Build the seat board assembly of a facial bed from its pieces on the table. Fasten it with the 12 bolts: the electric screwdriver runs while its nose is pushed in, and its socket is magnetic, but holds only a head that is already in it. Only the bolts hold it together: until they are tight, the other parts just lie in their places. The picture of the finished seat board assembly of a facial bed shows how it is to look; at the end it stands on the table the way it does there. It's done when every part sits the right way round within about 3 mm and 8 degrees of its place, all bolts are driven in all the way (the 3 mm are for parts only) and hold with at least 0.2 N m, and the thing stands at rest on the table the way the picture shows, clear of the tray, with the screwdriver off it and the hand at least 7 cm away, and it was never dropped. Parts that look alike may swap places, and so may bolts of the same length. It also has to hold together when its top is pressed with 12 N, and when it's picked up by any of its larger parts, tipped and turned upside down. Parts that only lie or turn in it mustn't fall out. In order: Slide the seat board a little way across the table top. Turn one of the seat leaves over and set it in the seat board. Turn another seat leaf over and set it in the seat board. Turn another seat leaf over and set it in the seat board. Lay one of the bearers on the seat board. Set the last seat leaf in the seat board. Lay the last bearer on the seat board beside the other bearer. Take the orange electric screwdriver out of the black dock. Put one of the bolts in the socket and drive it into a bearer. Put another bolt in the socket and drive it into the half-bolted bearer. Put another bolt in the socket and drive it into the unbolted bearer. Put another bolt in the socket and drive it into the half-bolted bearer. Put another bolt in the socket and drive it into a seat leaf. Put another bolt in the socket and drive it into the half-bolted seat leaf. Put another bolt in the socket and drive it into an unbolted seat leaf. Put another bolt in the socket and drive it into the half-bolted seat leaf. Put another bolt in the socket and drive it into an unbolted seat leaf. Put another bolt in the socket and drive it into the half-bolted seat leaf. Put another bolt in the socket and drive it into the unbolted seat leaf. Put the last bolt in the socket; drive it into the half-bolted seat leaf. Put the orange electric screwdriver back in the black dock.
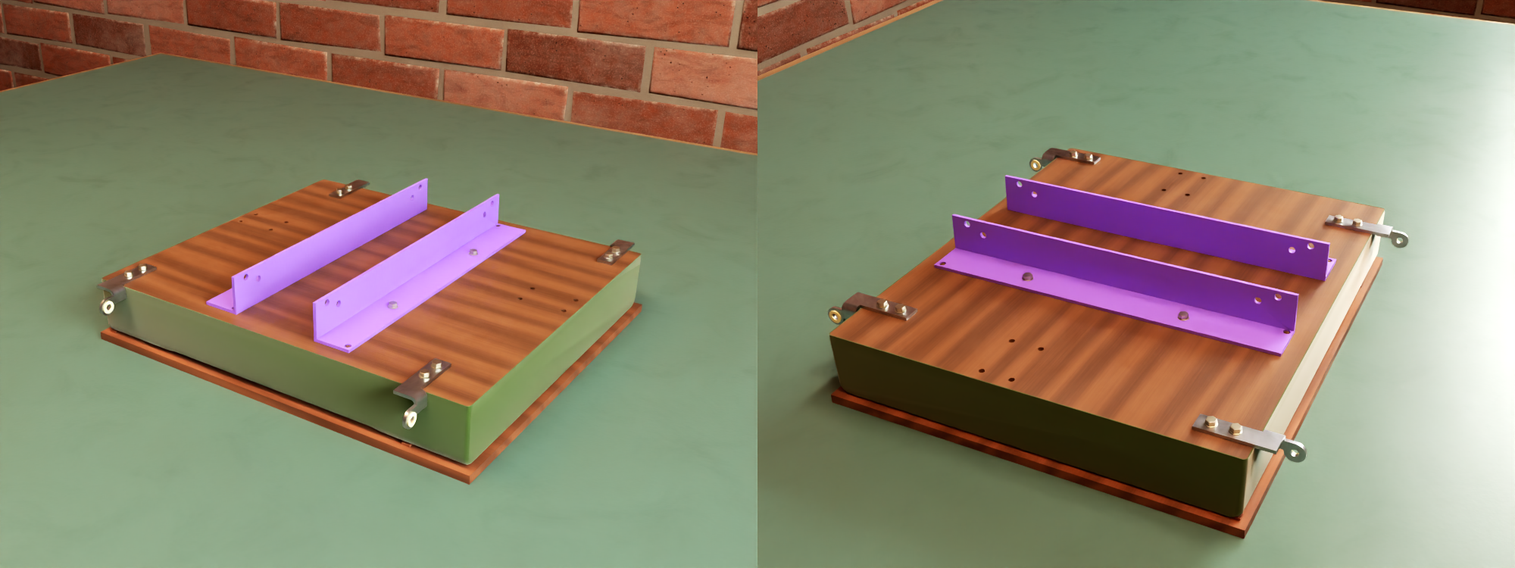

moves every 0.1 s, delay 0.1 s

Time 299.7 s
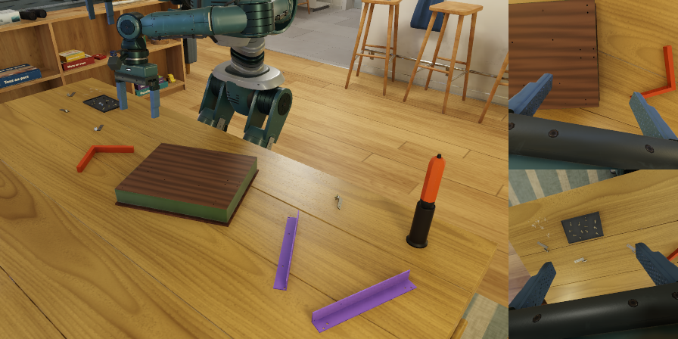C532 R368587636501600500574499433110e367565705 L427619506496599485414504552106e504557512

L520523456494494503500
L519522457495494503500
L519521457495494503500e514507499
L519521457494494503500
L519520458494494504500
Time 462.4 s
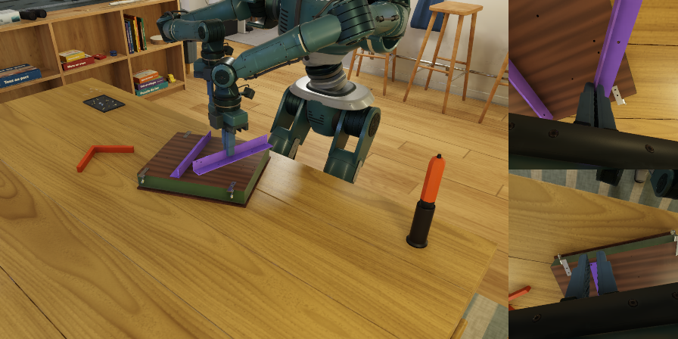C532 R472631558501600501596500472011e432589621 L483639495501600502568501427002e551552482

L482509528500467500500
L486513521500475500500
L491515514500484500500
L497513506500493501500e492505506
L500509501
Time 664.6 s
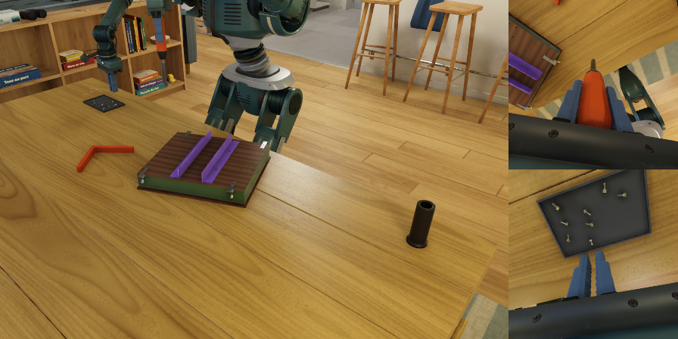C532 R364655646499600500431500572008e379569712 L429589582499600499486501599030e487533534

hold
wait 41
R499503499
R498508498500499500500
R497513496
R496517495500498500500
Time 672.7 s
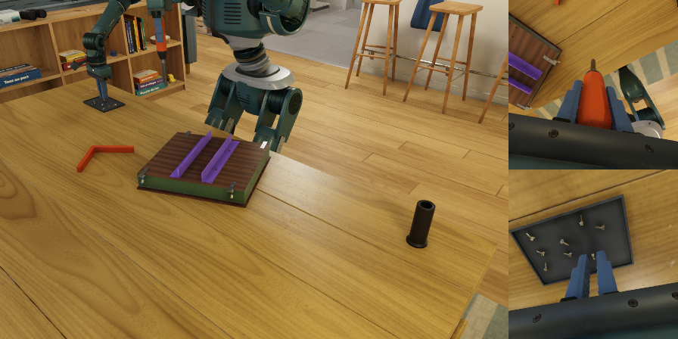C532 R353661648499600500429499570011e378573709 L429589582498600499486501599030e487533534

R505485505
R504491503
hold
hold
hold
hold
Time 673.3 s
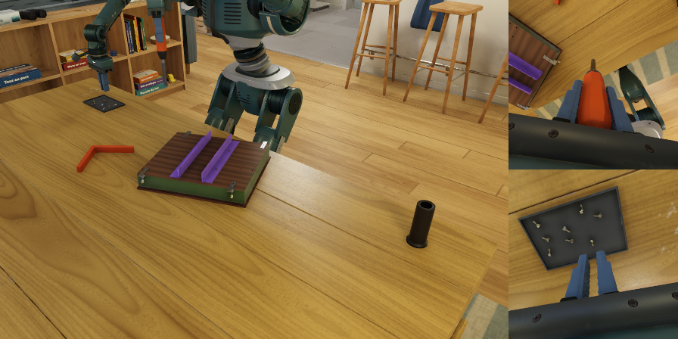C532 R354655649499600500429499570011e380568712 L429589582498600499486501599030e487533534

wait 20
R500500500500500500503
R500502500
R500506500500500500495
R500511500
R500516500
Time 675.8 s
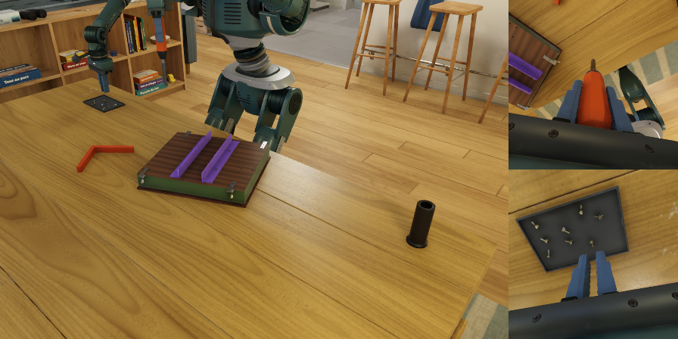C532 R354657649499600500429499570007e379569711 L429589582498600499486501599030e487533534

R500516500
R500513500
R500510500
R500508501
R500505501
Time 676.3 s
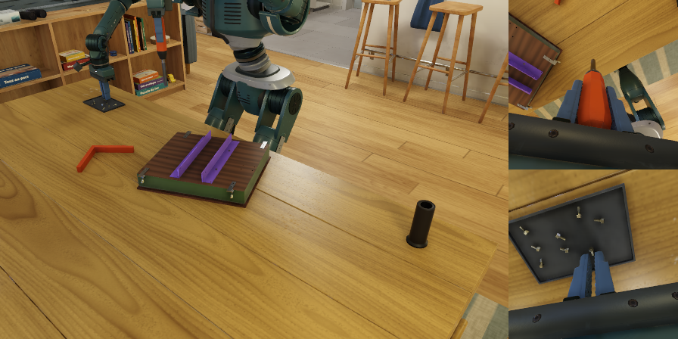C532 R354664649499600500429499570007e378572709 L429589582498600499486501599030e487533534

R500503500
R500502500
R500501500500500500497
hold
hold
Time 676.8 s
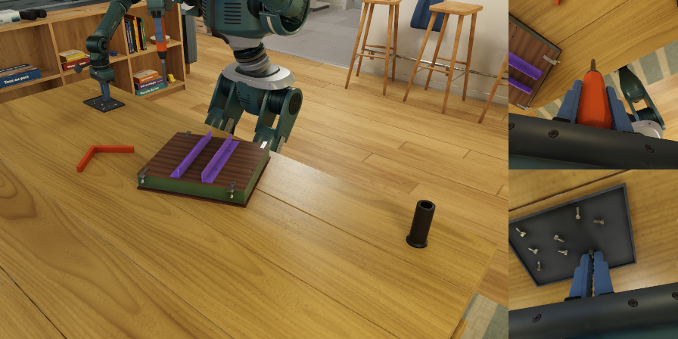C532 R354665649499600500429499570003e378573709 L429589582498600499486501599030e487533534

hold
R500500501500500500497
hold
R500500500
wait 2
R500498500
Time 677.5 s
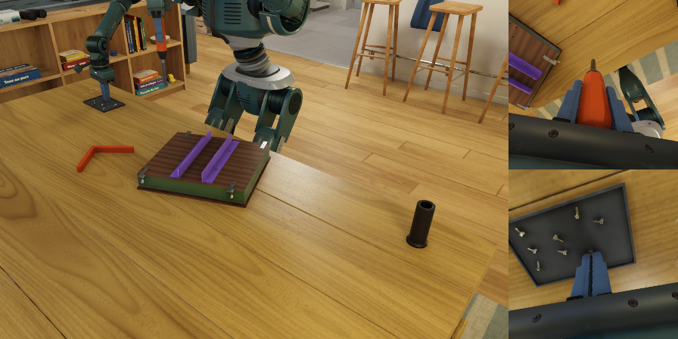C532 R354665649499600500429499570002e378573709 L429589582498600499486501599030e487533534

R500494500
R504489497498498499500
R510484491495495497500
R520483482490490496500
R530485474485485494500
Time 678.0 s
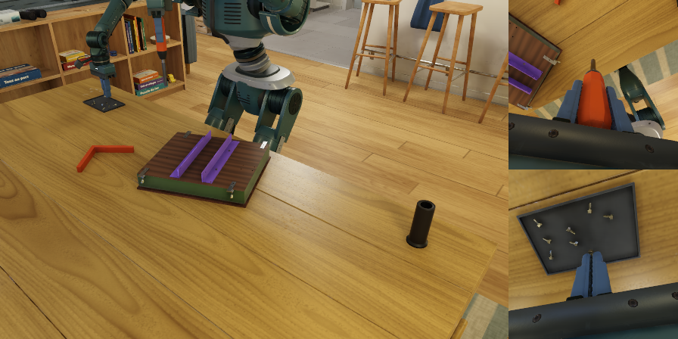C532 R357660647502600494425505566002e379571711 L429589582498600499486501599030e487533534

R537486469482482493500
R539485467479481494500
R541484466478480495500
R543485467477481496500
R543485466476481497500
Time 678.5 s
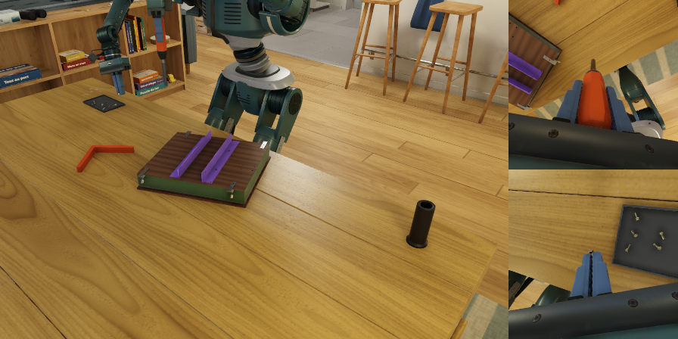C532 R377652629519591463410531530002e381566713 L429589582498600499486501599030e487533534

R542484466475482498500
R541483466474483500500
R539483467474485501500
R539484467474486502500
R542484467473487504500
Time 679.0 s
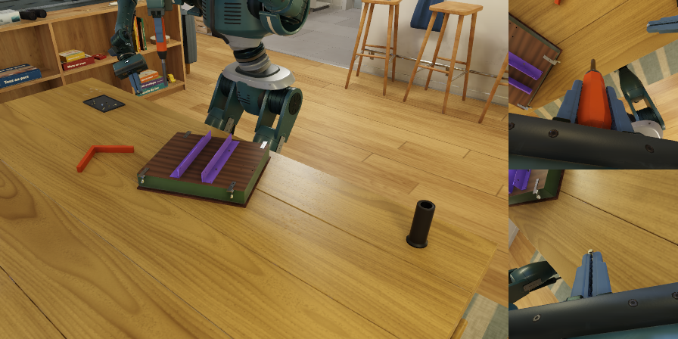C532 R400643610536566434407534484002e380569712 L429589582498600499486501599030e487533534

R542483468472488505500
R541483469472489505500
R538485470474492505500
R534487471477494505500
R527492474483496504500
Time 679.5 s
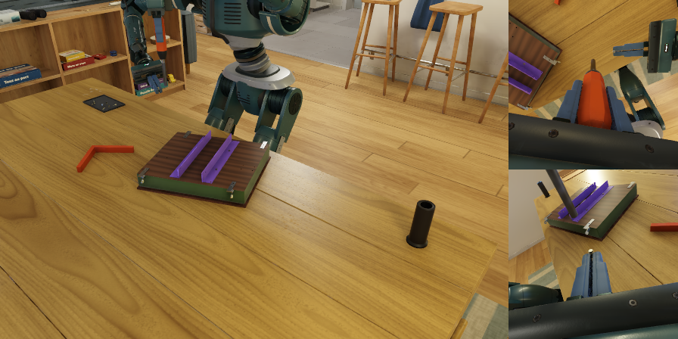C532 R421635592546531417411510455002e379587706 L429589582498600499486501599030e487533534

R520498477491498503500
R512501483
R506502490499500500500
R503502495
hold
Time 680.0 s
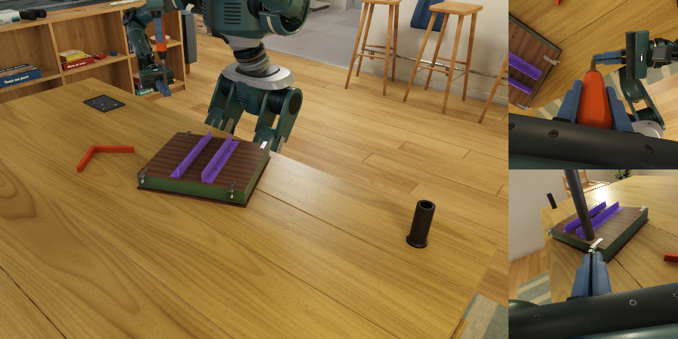C532 R429634583547522415412501452002e381600698 L429589582498600499486501599030e487533534

hold
hold
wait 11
L500498500500498500500
L500496500500494500500
L500496500500491500500
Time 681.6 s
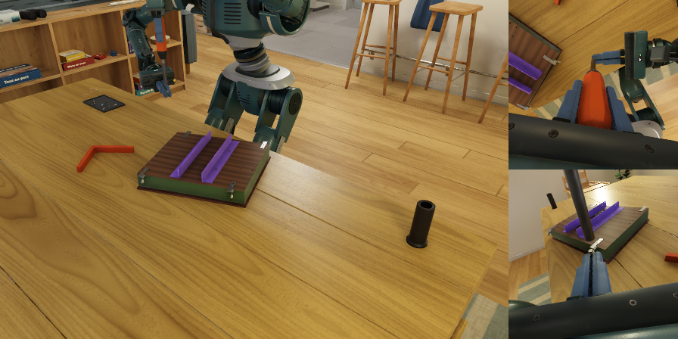C532 R429634582547522415412501452002e381600698 L429589582498600499485501599030e487533534

L500498500500490500500
L500500500500492500500
L500501500
L500501500
hold
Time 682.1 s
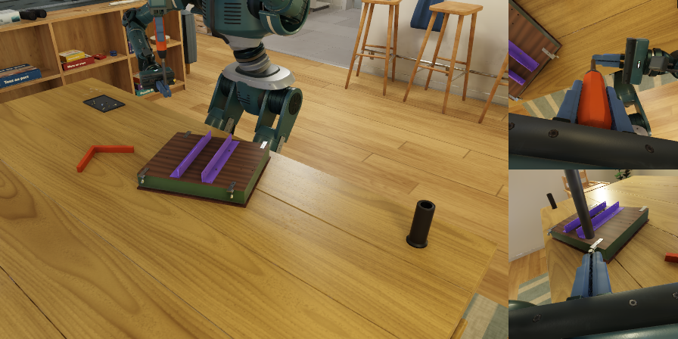C532 R429634582547522415412501452002e381600698 L429589582499600499471501596030e487532534

hold
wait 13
L500500500
L501502500
L502505500
L503507500
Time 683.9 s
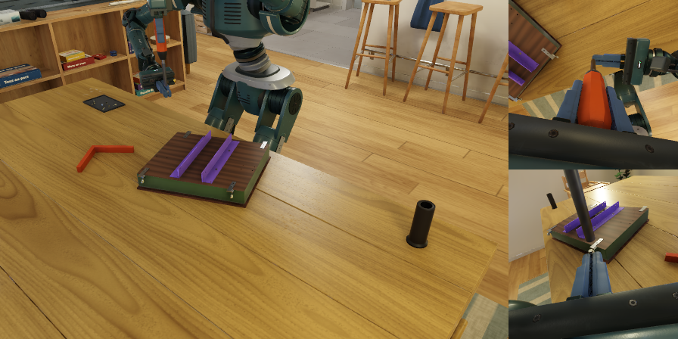C532 R429634582547522415412501452002e381600698 L429590582499600499471501596030e487532534

L503507500
R500499500 L502506501
L501504501500499500500
L500502501500496500500
L500501500500493500500
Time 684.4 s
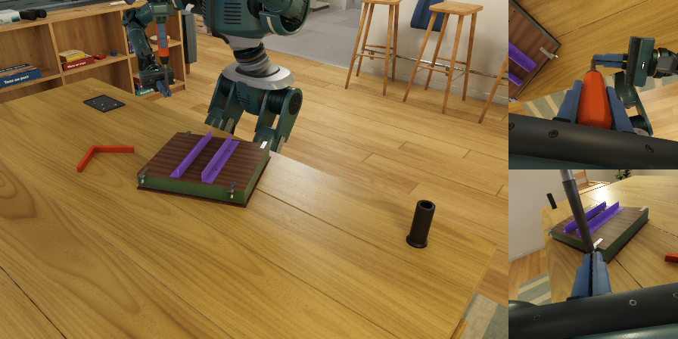C532 R429634582547522415412501452002e380600698 L430594582499600499470501595030e487534533

L500501500500489500500
R500499500 L500501500500487500500
L500501500500486500500e502494503
L500500500500486500500
L500500500500488500500
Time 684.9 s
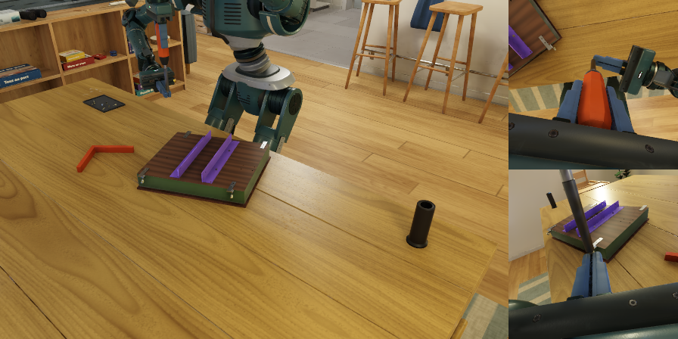C532 R429634582547523415412501452001e380600698 L430594582499600499449500586030e487532534

L500500500500493500500
L500501500500499500500
L500501501500503500500
L500500501500504500500
L500500501500503500500
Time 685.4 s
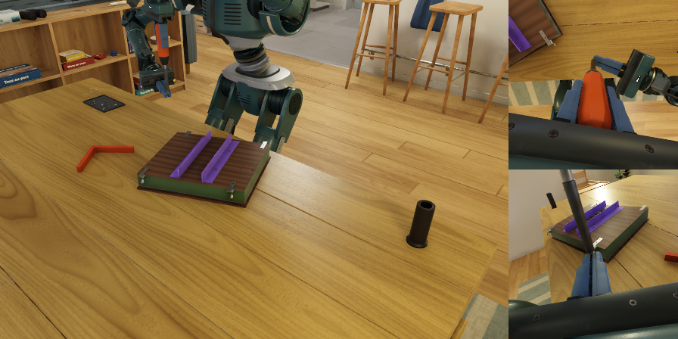C532 R429634582547523415412501452001e380600698 L430594582499600499444501583030e487532534

L501500500
hold
hold
L500499500500500500500
hold
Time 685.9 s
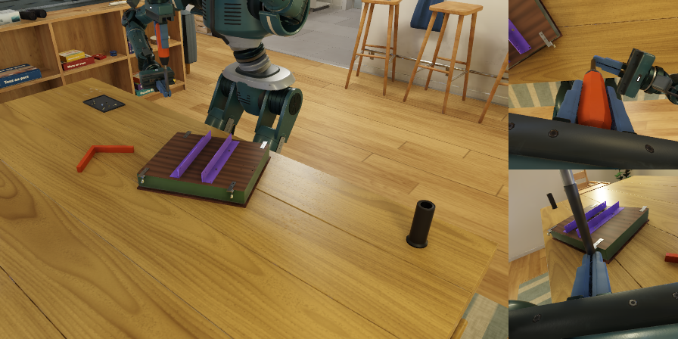C532 R429634582547522415412501452001e380600698 L430594582499600499446500584030e487532534

hold
hold
hold
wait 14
R500501500500500500515
R500501500500500500506
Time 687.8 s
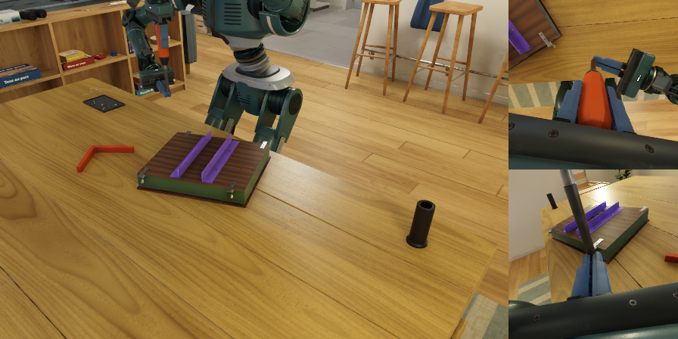C532 R429634582547522415412501452001e380600698 L430594582499600499446500584030e487532534

hold
hold
hold
L500498500
R500499501 L500496499
R498499504 L501492497
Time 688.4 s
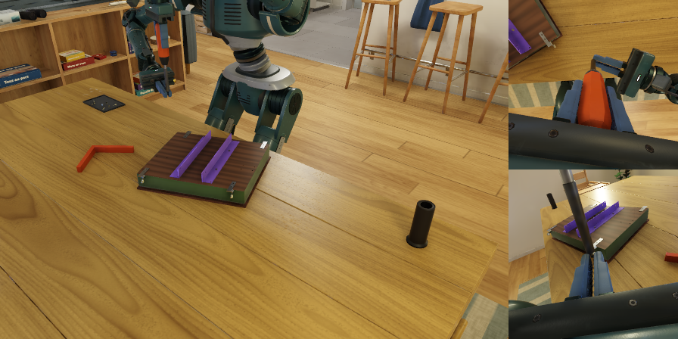C532 R429634582547522415412501452005e380601698 L430594582499600499446500584030e487532534

R495499508501500500500 L504489493500498500500
R491499512503501497500 L509489483500496500500
R486499516507503493500 L515490472500494500500
R478503519514506487500 L521492462500492500500
R473506520520508481500 L524494457500491500500e540501481
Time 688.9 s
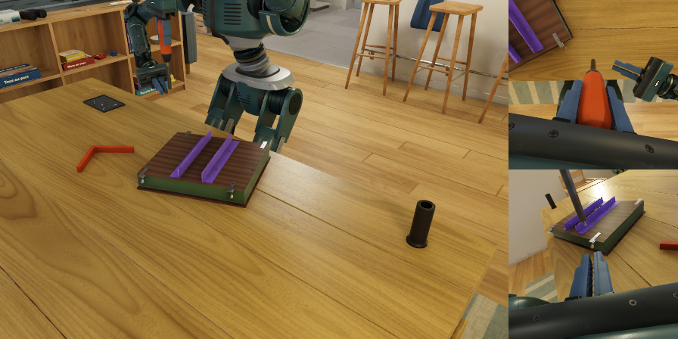C532 R424634589546526415411512455005e382596703 L435589573499600499440500580030e494531530

R470508520523511477500 L524496456500491500500
R468509520525513476504 L523497456500491500500
R467509520526514476500 L523498456500490499500e537506488
R466509520525516477500 L524500455500490499500
R467509521525517477500 L525502455499491500500
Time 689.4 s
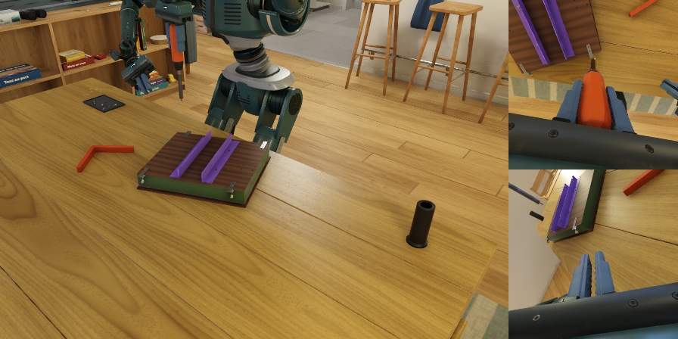C532 R407639600542544421422562492007e379579709 L448588548499600499427500568030e516534521

R467510521525519477500 L525503455499491500500
R467510520524520478500 L524504457500490500500e532509497
R466509520524521479500 L523505458500490500500
R466509520524522480500 L524506458500491500500
R466509520523524480500 L526507457500491499500
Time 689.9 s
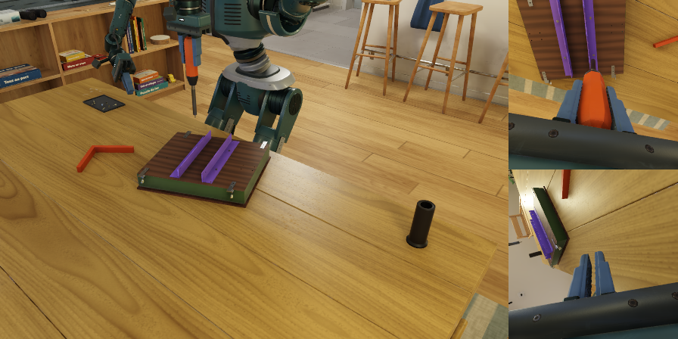C532 R389644612537561430461578548007e380570712 L461590524499600499416500554030e535540518

R467508521522525481500 L525509456500491499500e523510501
R467508521522526482500 L522510457499491500500
R467508522522527483500 L522510457499490500500
R467508521521528484500 L522512458500490500500
R466508521520529484500 L522514457500491500500
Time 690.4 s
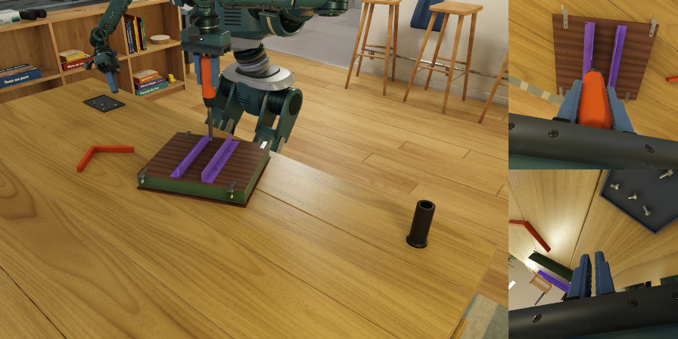C532 R372648624530576443518554582007e381567713 L474596500500600499407500538030e546546518

R467509522520530485500 L522516458499492500500e507507500
R467509522519531487500 L521517459499492500500
R467509521518531488500 L519517464500492500500
R468508519517530490500 L514518473500494500500
R472506516515527492500 L508517483499496500500
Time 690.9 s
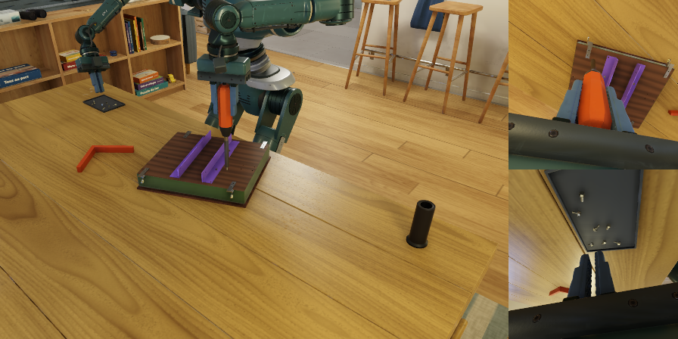C532 R354652636523588457573514567007e380568712 L486606479500600499403500523030e550551517

R480505512511521494500 L504513492
R487504507507513496500 L501507498
R494502503503506499500 L500502500
R498501501
L500499500
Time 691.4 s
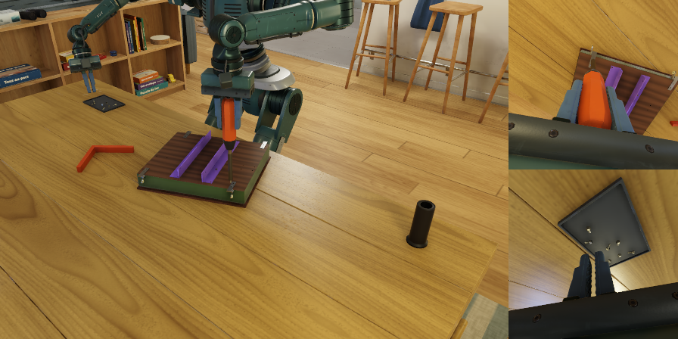C532 R346654640519592465589499546007e379571711 L487611475500600498402500521030e550554517

hold
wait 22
L500500501
L501502501
L501504502
L501506503
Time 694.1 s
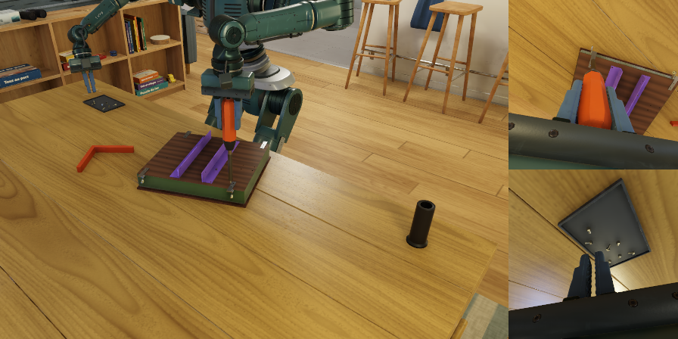C532 R346654640519592465589499546007e379571711 L487612476500600498402500521030e550554517

L501505503
L501504502
L500502501
L500501500
hold
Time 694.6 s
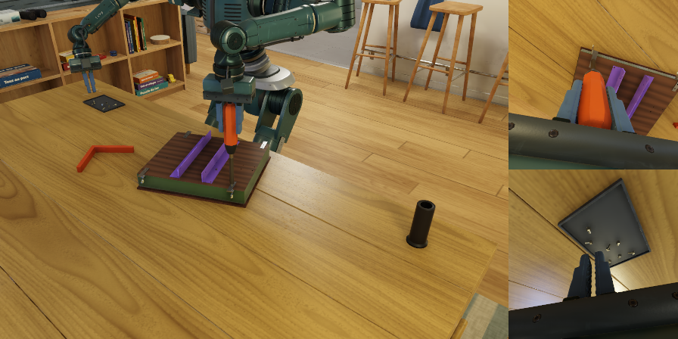C532 R346654640519592465589499546007e379571711 L488615477500600498402500521030e551555517

hold
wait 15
L500500500
L500501500
L500501500
L500501500
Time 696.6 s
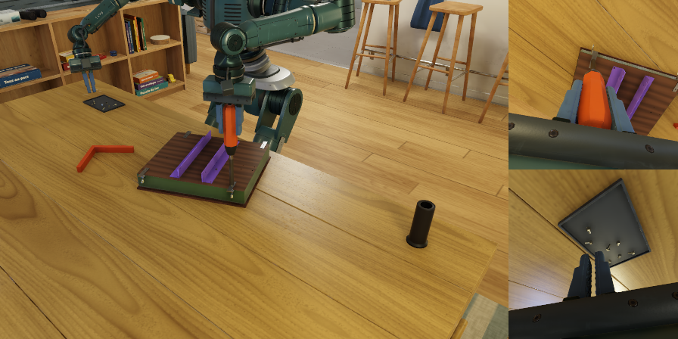C532 R346654640519592465589499546007e379571711 L488616476500600498402500521030e551555517

hold
L500500500
hold
hold
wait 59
R500503501504500502500 L500501500
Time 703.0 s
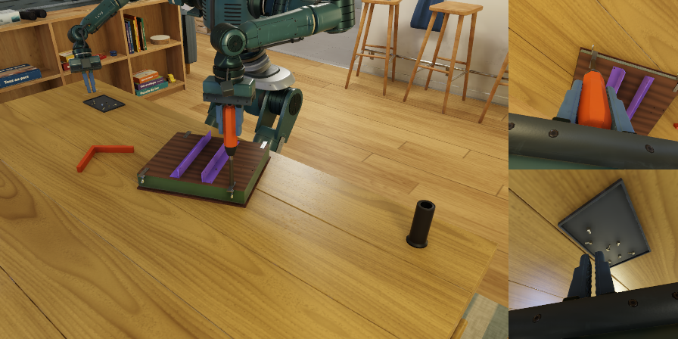C532 R346654640519592465589499546007e379571711 L488616476500600498402500521030e551555517

R499507503509499504500 L500502500
R498513505515499508500 L500504500
R497519507521499512500e493512487 L500505500
R496518507520499512500 L501505500
R496513504515499509500 L501505500
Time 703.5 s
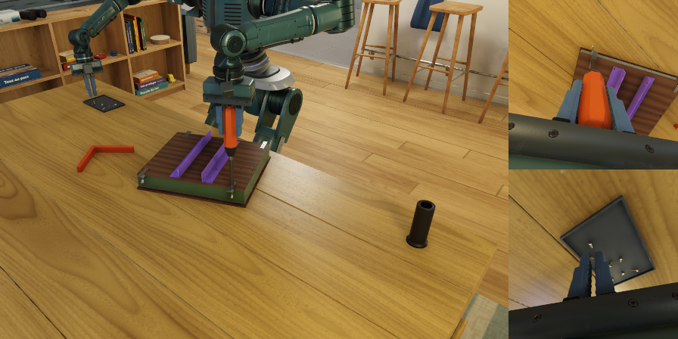C532 R345660642508599486588499547007e377575708 L488617477500600498402500521030e551555517

R498511503509499505500 L500505500
R499508501 L500505500
R500506501501500500500
hold
R500501500
